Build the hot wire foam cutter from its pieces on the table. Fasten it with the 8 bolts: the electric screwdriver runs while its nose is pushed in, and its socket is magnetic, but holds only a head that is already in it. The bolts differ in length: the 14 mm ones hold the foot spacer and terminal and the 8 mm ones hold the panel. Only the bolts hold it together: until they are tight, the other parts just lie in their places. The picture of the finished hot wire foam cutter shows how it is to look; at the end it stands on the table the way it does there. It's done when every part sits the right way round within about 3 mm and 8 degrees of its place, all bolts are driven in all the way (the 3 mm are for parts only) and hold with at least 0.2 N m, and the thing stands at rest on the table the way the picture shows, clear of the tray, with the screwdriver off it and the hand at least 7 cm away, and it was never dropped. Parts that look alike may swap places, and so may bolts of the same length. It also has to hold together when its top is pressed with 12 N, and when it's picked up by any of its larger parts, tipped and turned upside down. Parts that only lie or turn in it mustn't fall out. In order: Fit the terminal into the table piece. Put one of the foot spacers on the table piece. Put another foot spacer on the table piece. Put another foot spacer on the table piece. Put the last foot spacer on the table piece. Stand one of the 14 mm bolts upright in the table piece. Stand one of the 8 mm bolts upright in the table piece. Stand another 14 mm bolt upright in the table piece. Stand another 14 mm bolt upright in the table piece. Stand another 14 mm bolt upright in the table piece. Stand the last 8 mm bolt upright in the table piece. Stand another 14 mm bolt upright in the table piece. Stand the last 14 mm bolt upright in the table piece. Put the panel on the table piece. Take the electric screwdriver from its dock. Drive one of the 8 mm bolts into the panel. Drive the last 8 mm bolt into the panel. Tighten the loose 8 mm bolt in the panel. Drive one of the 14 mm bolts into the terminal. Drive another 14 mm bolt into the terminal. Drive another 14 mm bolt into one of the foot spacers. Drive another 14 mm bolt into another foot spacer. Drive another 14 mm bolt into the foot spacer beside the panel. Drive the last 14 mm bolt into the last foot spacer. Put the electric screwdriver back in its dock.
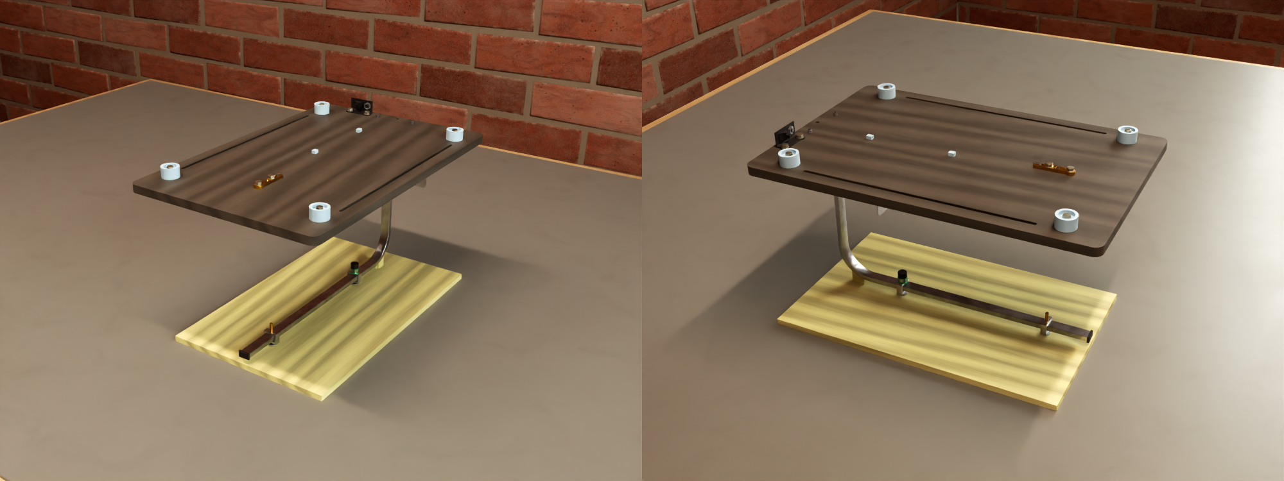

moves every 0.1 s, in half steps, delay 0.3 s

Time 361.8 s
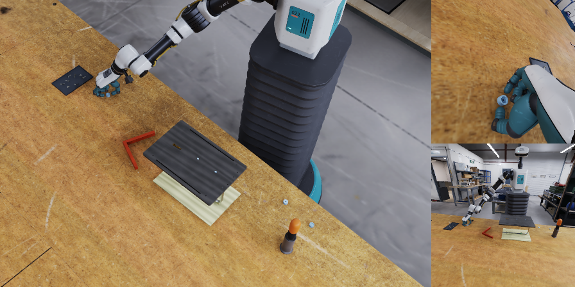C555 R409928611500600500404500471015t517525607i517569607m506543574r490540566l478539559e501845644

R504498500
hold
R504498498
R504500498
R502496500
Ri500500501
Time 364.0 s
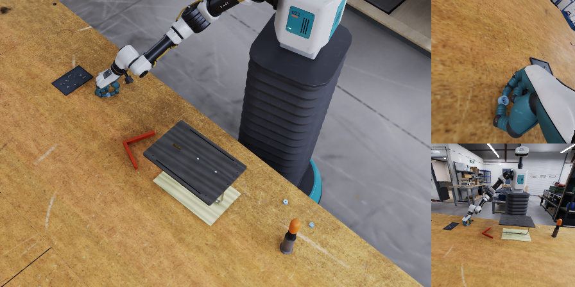C555 R409929611500600500404500471006t517531607i518560608m506543574r490540566l478539559e501845644

Rm500500497r500500497l500500498
Rm500500497l500500498
Rm500500497r500500497l500500498
Rm500500497l500501498
Rm500500497r500501497l500501498
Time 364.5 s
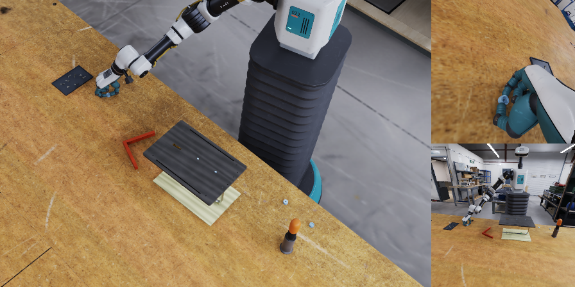C555 R409929611500600500404500471004t518532606i518560608m506543569r491540561l479540555e501846644

Rl500501498
Rm500501498r499501498
Rr499501499l500501499
R502488498m500501499
R503472494500498500500m500501499r500502499
R510452479500496498500
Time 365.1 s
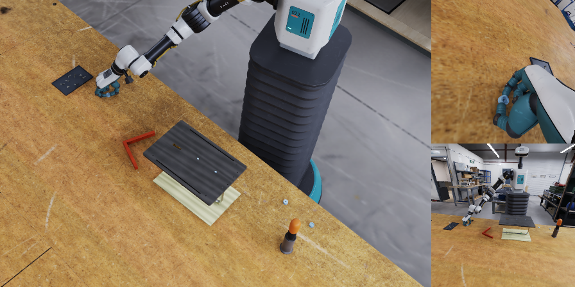C555 R409929611500600500404500471004t518533606i518560608m506544564r490541557l479541551e501846644

R524436457502490496500
R536430438501486494500
R542434425501484492500
R544438421501482492500i501494498
R546440419501480492500t499503499
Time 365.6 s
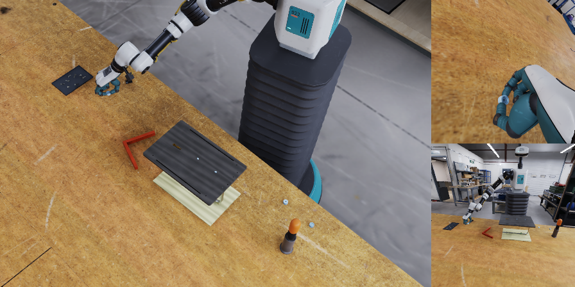C555 R411919605501600500406501467005t518533606i518560608m506545563r490543556l478542551e500842650

R546442419501478492500
R547442417499478492500
R549444416499478494500t500503498
R549448416500478496500
R546452417500476496500
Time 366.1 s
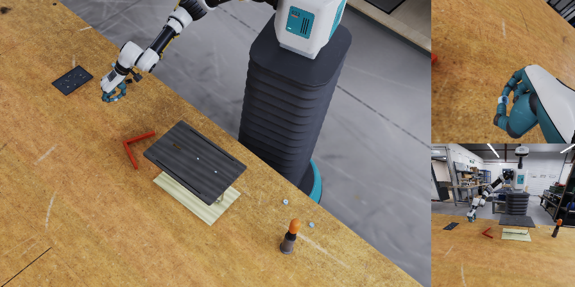C555 R423905586508600502413508452005t517532607i519560608m506545563r490543556l478542551e498838652

R545452415500474496500
R545454413498474496500
R547456409498474498500
R547458409498474498500
R547458411498474500500
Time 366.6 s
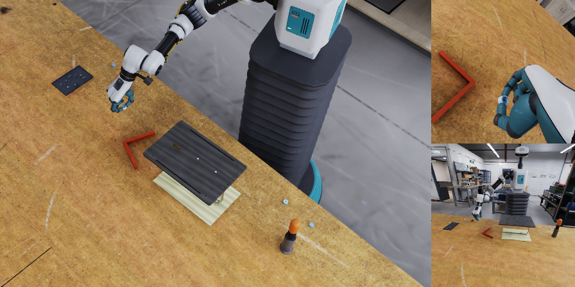C555 R434893565510599503425510435005t517532606i519560608m506545563r490543556l478542551e497842644

R547462413496474500500
R551466412496472502500
R553470410496470504500
R555472410496470504500
R555476408496470504500i501495497
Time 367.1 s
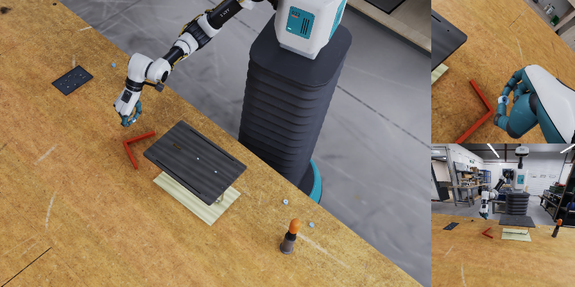C555 R445883542510599503442508419005t517532606i519560608m506545563r490543556l478542551e502850625

R553480410495472507500
R551486414495472507500
R546494425495476507500
R538500440495480507500
R526506459496486504500
